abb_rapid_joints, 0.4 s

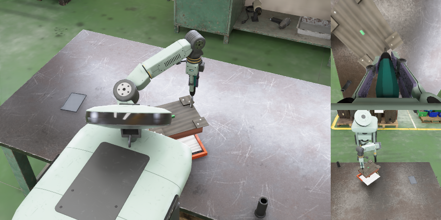R joints -44 115 75 77 68 109 -136, 759 8 321, 0 1 -100, 99 10 0, 27. Torso joints 617. Base. Camera -529 -409 1448, 67 29 -69, 39 -92 -1
MoveAbsJ [-43.9,115.1,74.7,77.1,68.2,109.3,-136.0], vmax, fine, tool0;
g_MoveTo 26.6;
Set_torso [616.6];
Set_base [0.0,0.0,0.0];

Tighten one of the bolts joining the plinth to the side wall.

MoveAbsJ [-44.5,115.8,75.7,77.1,67.0,108.1,-145.7], vmax, fine, tool0;
g_MoveTo 0.1;
